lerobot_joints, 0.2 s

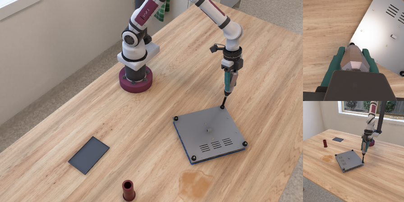R joints -16 24 100 -22 51 18, 442 96 186, 24 -4 -97, -17 -98 0, 33. Camera 638 -694 986, -39 50 -77, 78 62 1
{"j1.pos": -15.6, "j2.pos": 23.8, "j3.pos": 100.0, "j4.pos": -22.4, "j5.pos": 50.9, "j6.pos": 17.9, "grip.pos": 41}

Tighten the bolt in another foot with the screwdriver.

{"j1.pos": -15.8, "j2.pos": 23.8, "j3.pos": 100.0, "j4.pos": -22.6, "j5.pos": 51.0, "j6.pos": 18.1, "grip.pos": 0}
